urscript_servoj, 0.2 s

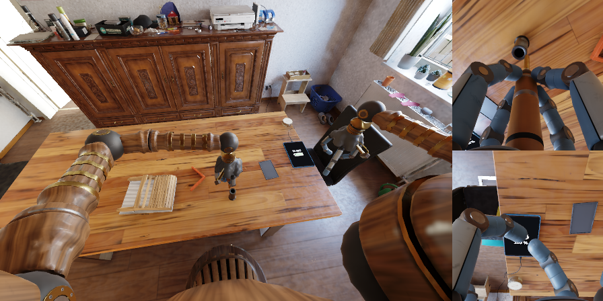R joints 92 83 -100 104 80 -81 -31, 518 -632 318, 0 -1 -100, 70 71 0, 9, tips 0 -15 163, 146 0 158, 0 14 163, -146 0 158. L joints 18 72 -103 109 70 -82 15, 503 -85 238, -2 -2 -100, -19 98 -1, 23, tips 0 21 179, 23 0 179, 1 -22 179, -20 0 178. Torso joints 512. Base. Camera 111 -15 989, 61 -9 -79, -14 -99 0
servoj([1.6024, 1.4560, -1.7523, 1.8234, 1.4048, -1.4185, -0.5458]) # right
rq_move(243) # right
set_thumb([0.000, -0.015, 0.163]) # right
set_index([0.146, 0.000, 0.158]) # right
set_middle([0.000, 0.014, 0.163]) # right
set_ring([-0.146, 0.000, 0.158]) # right
servoj([0.3144, 1.2609, -1.8062, 1.8973, 1.2190, -1.4345, 0.2616]) # left
rq_move(224) # left
set_thumb([0.000, 0.021, 0.179]) # left
set_index([0.023, 0.000, 0.179]) # left
set_middle([0.001, -0.022, 0.179]) # left
set_ring([-0.020, 0.000, 0.178]) # left
set_torso([0.512])
set_base([0.000, 0.000, 0.0000])

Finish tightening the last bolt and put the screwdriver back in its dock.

servoj([1.6023, 1.4521, -1.7566, 1.8222, 1.4003, -1.4148, -0.5457]) # right
rq_move(242) # right
set_index([0.145, 0.000, 0.158]) # right
set_middle([0.000, 0.015, 0.163]) # right
servoj([0.2590, 1.2547, -1.8050, 1.8671, 1.2139, -1.4398, 0.2697]) # left
rq_move(244) # left
set_thumb([0.001, -0.001, 0.166]) # left
set_index([-0.009, 0.000, 0.159]) # left
set_middle([0.003, 0.010, 0.158]) # left
set_ring([0.010, -0.001, 0.159]) # left
set_torso([0.515])
set_base([0.000, 0.000, -0.0002])
